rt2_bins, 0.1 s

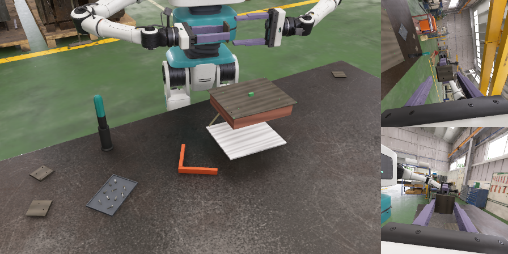R 400 -22 371, -1 100 0, 100 1 -2, 58. L 397 31 371, 0 -100 0, 0 0 100, 78. Base. Camera 1500 -374 802, -79 17 -59, 21 98 0

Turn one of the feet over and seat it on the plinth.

0 128 120 126 123 127 128 158 127 136 126 133 128 128 99 128 128 128
